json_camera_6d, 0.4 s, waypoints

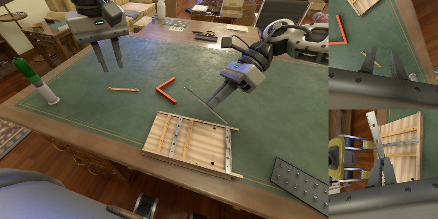R 135 -19 385, -63 71 32, 2 -39 92, 7. L -140 -121 367, 0 64 77, -88 36 -30, 30. Base. Head 17 50. Camera 461, 0 -64 -77
{"right": {"position": [0.135, -0.019, 0.385], "rotation": [-0.776, -0.588, -0.229, 0.024, -0.391, 0.920], "gripper": 0.007}, "left": {"position": [-0.140, -0.121, 0.367], "rotation": [0.466, 0.676, -0.571, -0.885, 0.359, -0.298], "gripper": 0.030}, "base": [0.000, 0.000, 0.000], "head": [0.298, 0.872]}

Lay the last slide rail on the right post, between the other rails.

{"right": {"position": [0.133, -0.005, 0.389], "rotation": [-0.843, -0.355, -0.404, -0.191, -0.505, 0.842], "gripper": 0.000}, "left": {"position": [-0.140, -0.121, 0.367], "rotation": [0.466, 0.678, -0.569, -0.885, 0.359, -0.297], "gripper": 0.030}, "base": [0.000, 0.000, 0.000], "head": [0.296, 0.872]}
